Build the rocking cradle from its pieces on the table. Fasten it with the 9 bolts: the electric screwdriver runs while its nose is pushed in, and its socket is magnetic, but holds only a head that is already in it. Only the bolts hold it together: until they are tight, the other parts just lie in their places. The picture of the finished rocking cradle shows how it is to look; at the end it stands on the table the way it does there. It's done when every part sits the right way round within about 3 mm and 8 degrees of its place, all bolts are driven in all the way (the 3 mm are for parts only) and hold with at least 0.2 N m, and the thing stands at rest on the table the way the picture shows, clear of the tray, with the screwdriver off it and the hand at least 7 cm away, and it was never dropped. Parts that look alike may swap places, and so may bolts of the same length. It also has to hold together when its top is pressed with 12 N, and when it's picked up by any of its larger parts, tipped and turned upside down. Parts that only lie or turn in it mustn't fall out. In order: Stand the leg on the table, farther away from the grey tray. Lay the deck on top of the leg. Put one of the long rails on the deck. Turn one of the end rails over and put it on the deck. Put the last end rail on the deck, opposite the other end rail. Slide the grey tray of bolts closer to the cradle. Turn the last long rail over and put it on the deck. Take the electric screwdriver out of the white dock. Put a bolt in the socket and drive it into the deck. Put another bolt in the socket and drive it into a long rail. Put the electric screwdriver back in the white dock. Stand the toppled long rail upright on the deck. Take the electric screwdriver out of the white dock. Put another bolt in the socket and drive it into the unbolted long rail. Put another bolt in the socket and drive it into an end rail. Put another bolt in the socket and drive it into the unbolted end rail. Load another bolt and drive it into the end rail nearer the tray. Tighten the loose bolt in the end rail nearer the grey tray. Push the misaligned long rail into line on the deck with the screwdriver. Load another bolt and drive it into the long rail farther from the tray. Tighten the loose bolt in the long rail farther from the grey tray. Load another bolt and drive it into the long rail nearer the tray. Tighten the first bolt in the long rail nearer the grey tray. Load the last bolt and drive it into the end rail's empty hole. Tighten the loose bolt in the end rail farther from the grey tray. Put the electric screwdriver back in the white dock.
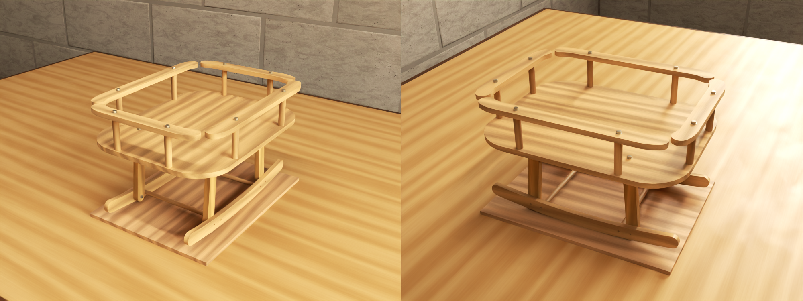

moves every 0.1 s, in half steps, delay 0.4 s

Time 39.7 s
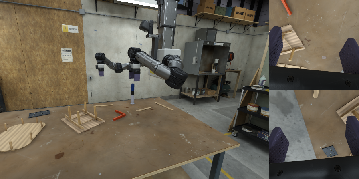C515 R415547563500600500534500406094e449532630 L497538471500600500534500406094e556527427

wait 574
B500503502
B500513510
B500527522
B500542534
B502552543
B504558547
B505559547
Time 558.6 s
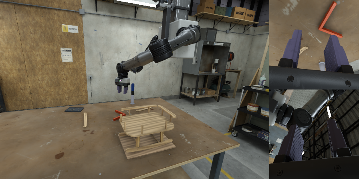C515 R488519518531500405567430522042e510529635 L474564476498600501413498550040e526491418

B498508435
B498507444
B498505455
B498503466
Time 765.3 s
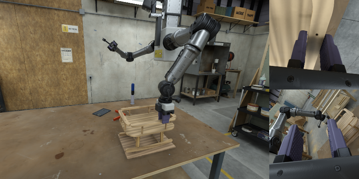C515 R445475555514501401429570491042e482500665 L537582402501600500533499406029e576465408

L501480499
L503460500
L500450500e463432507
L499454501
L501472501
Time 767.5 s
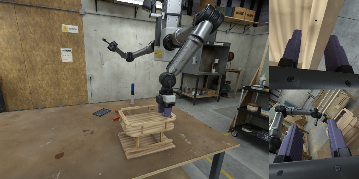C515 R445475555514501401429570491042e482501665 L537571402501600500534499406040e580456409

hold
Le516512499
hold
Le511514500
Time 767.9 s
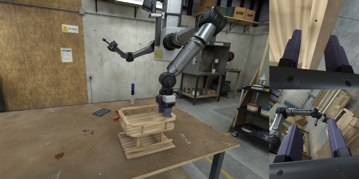C515 R445475555514501401430570491042e482501665 L537571402501600500534500406040e583459409

hold
Le515510502
hold
Le511510500
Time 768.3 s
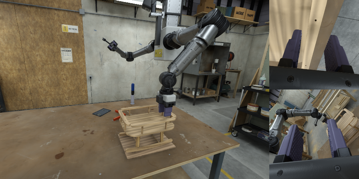C515 R445474555514501401429570491042e482500665 L537571402501600500534500406040e586460409

hold
Le511512500
hold
hold
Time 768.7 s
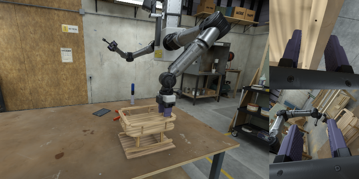C515 R445475555514501401429570491042e482501665 L537571402501600500534500406040e589463409

hold
hold
hold
hold
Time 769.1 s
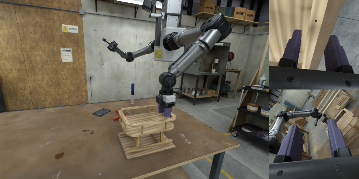C515 R445475555514501401429570491042e482501665 L537571402501600500534500406040e591465410

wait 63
L494496500501504501530
L480486502504514504500
L466476507507526507500
L454470518508538512500
L449470530509546516500
L450474540509550519500
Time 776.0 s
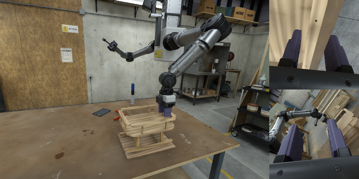C515 R445475555514501401429570491042e482501665 L537571402501600500533500405040e591465410

L454478548508550520500
L458482555505550520500
L461484561505550523500
L463486566503550524500
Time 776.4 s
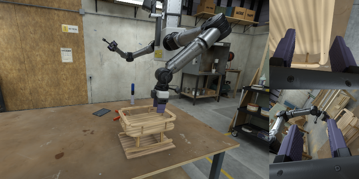C515 R445475555514501401429570491042e482501665 L529566404495600506511506401057e591464410

L466488569503548524500
L467490571500546524500
L469492572499546525500
L471494575499548528500
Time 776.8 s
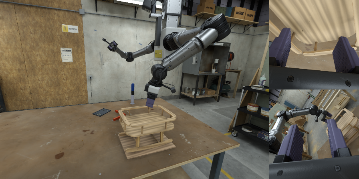C515 R445475555514501401429570491042e482501665 L518561417483597516468510406070e590465410

L473496577497546530500
L475496580496544528500
L478498583495544529500
L477502584494544532500
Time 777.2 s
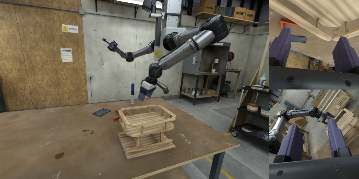C515 R445475555514501401429570491042e482501665 L511559432472593524436501423070e588467409

L478504585493542534500
L482500587490542534500
L485500584489540535500
L482502581489538535500
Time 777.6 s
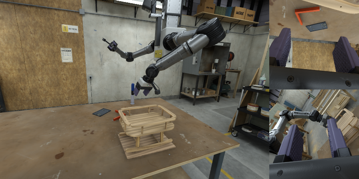C515 R445475555514501401429570491042e482501665 L506558449462587533415482450070e584470409

L481508583487538536500e455540504
L481510586486538538500
L482510587484536539500
L488514587484534539500
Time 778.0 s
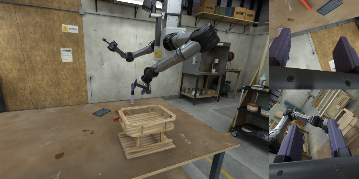C515 R445475555514501401429570491042e482501665 L502558466454580539411461476070e577477408

L491512587483532540500
L494512587483532540500
L495514589481530542500
L498518589480528543500
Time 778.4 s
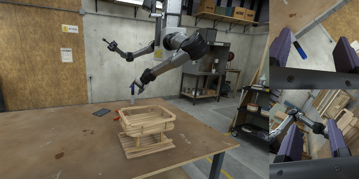C515 R445475555514501401429570491042e482501665 L498561486445569547425434509070e568487410

L498520589480526543500
L495518586480526543500
L494516585478524544500
L497518582477522543500
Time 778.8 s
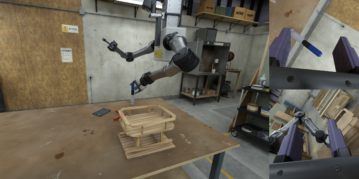C515 R445475555514501401429570491042e482500665 L496564505438558553453418534070e561504416

L501522584477520543500e475566556
L504526584477520546500
L505526585477518546500
L506526584476516544500
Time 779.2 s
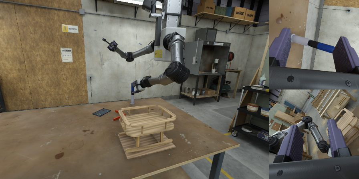C515 R445475555514501401429570491042e482500665 L495568524432545558489416553070e556521426

L507526581474512546500
L508530580474512546500e488550573
L512534581474510546500
L514536577475508547500
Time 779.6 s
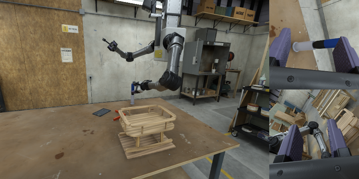C515 R445475555514501401429570491042e482501665 L496573542428532561525429566070e552535439

L518542573474506546500e494538576
L521546567474506546500
L520544557476504541500
L521534538482502530500
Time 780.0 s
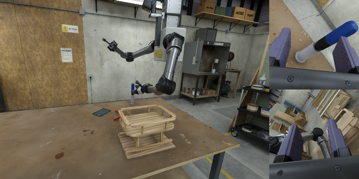C515 R445475555514501401429570491042e482501665 L497580560425518563551456574070e549546455

L516522520489500521500
L508512506
L501504501499500501500
hold
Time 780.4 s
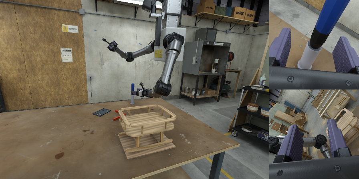C515 R445475555514501401429570491042e482501665 L501589575423504564564491577070e549554471

hold
hold
hold
hold
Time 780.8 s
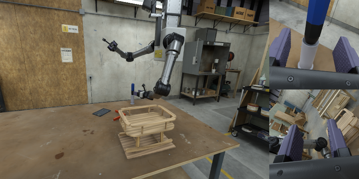C515 R445475555514501401429570491042e482501665 L504592577423500564564501577070e549555476

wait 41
L496500504
L485500514
L471498524
L461494531
L458496531
L462498527
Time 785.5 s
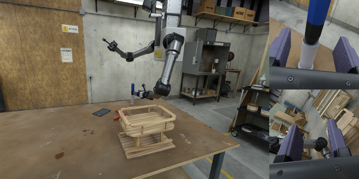C515 R445475555514501401429570491042e482501665 L503592578423501564564500577070e549555476

L469498523
L478500520
L485500514
L493500507
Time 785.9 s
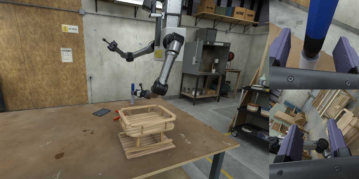C515 R445475555514501401429570491042e482501665 L496591584423500564564500577070e545556482

hold
hold
L500500500500500500460
L500500500500500500460
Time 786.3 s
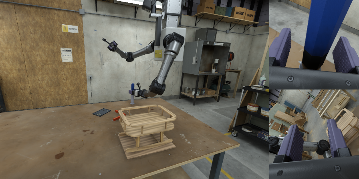C515 R445475555514501401429570491042e482501665 L491591588423500564564500577070e542556486

L500500500500500500460
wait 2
L500500500500500500460
L500500500500500500468
hold
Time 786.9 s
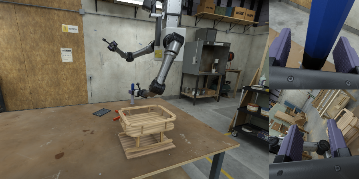C515 R445475555514501401429570491042e482501665 L490591588423500564564500577070e542556487

hold
hold
hold
hold
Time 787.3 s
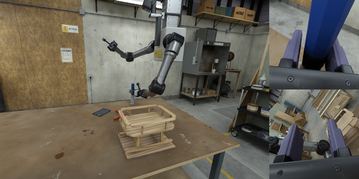C515 R445475555514501401429570491042e482501665 L490591588423500564564500577034e542556487

hold
hold
hold
hold
hold
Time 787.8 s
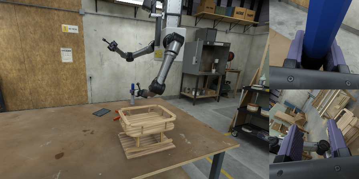C515 R445475555514501401429570491042e482501665 L491591588423500564564500577032e542556487

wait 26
L497498497
L497486497
L496470496
L499456499e495494483
L500448503
L500432503
L499416501
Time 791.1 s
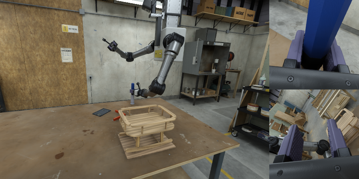C515 R445475555514501401429570491042e482501665 L490589588423501564564500577032e542556486

L499406501
L498404504e482490487
L498422504
L499446501
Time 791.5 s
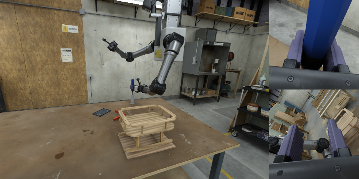C515 R445475555514501401429570491042e482501665 L490577588423501564564500577032e542555482

L500472500
hold
hold
hold
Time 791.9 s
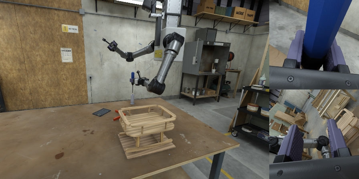C515 R445475555514501401429570491042e482501665 L490559589423501564564500577032e539553479

hold
B500500501
B500501506
B500504516
B499506527
B498509538
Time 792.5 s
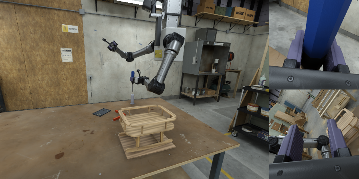C515 R445475555514501401429570491042e482501665 L490557589423501564564500577032e539553479

B498511547
L501498499 B498513556
B499515563
B500517569
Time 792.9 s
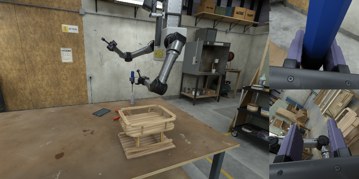C515 R446475545519501402430570487042e478501659 L489557582420501560560500580032e543553476

B500518574
B500519578
B502520580
B504520580
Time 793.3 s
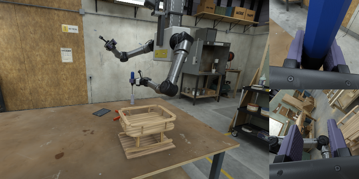C515 R451475522534501406433570477042e465501637 L489557565412501547547500588032e559553466

B505519579
B505518576
B506516572
B506514566
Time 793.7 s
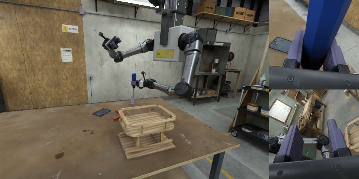C515 R467475482557501418441570460042e452501602 L492557533403501523523500597032e582553457

B506512559
B506511552
B505509543
B504506533
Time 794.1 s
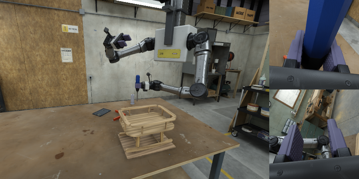C515 R487475451574501433452570448042e445501563 L500557506400501501501500600032e605553452

B503504522
B502502511
hold
hold
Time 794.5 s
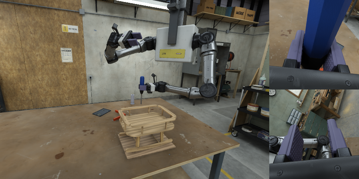C515 R503475433583501444460570441042e445501536 L508557489401501486486500599032e621553452

hold
hold
hold
hold
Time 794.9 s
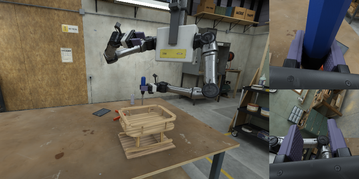C515 R506475430585501447461570440042e445501529 L509557486401501483483500599032e625553452

hold
hold
hold
hold
hold
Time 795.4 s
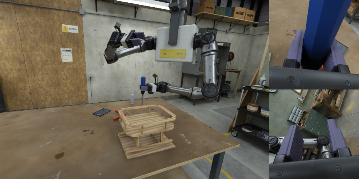C515 R506475430584501446461570440042e445501529 L509557486401501483483500599032e625553452

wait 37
R500500500500500500538
R495498507501500510500
R489498515502500523500
R476518530506498536500
R463550545507498543500
R455570555507496546500
R455576555505494541500
R457576553505494538500
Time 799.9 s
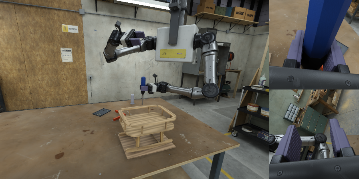C515 R505474431584508447456567441053e444497530 L509557486401501483483500599032e625553452

R458578552506494536500
R458578555506494533500
R458580555507492531500
R458580552507492531500
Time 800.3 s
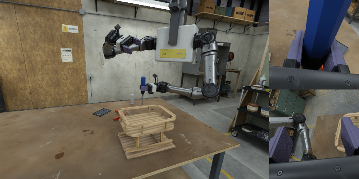C515 R496487442579536450438553442080e439490542 L509557486401501483483500599032e625553452

R458580546507492529500
R460580545507492529500
R463578545507492529500
R463578545506492527500
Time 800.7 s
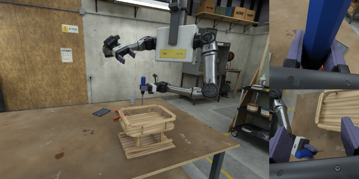C515 R487504454569557455430539441080e438489554 L509557486401501483483500599032e625553452

R461578547507490526500e502494528
R463580548509490527500
R461578549509490527500
R460578551510490526500
